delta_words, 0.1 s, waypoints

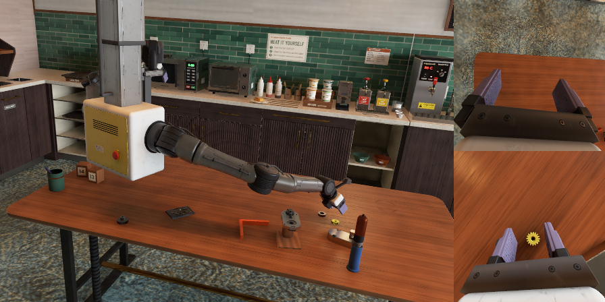R 554 785 1571, 58 75 33, 51 -1 -86, 51. L -372 347 2189, 22 82 53, 93 0 -38, 94. Base. Camera 867, 2 33 94, 100 -6 0

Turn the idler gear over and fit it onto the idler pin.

R down 15 tipaway 1 cw 1 L left 1 near 1 tipaway 0 B500500500
